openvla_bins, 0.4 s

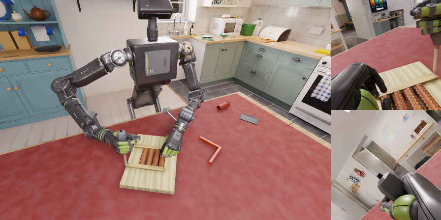R -116 113 637, 98 -13 14, 18 49 -85, 0, tips 15 50 123, 16 60 124, 6 43 78, -10 38 74, -22 36 71. L -20 209 740, -52 77 37, 8 -39 92, 3, tips 17 -34 107, 18 -60 108, 7 -43 75, -10 -40 66, -21 -39 59. Base. Camera 681, 3 -81 -58

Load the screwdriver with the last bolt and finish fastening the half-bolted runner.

128 130 130 128 128 128 1 128 128 128 128 128 128 128 128 128 128 128 128 128 128 128 128 128 128 128 128 128 8 128 128 128 128 128 128 128 128 128 128 128 128 128 128 128 128 128 128
